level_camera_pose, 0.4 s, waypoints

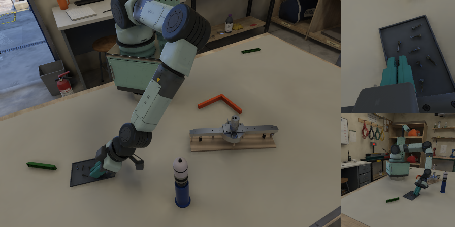R -296 647 426, -71 70 -8, -11 0 99, 6. Camera 670, -5 68 73, 100 7 0
R426662357429570492489500599006

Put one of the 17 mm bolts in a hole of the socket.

R441652355444581483469499595000
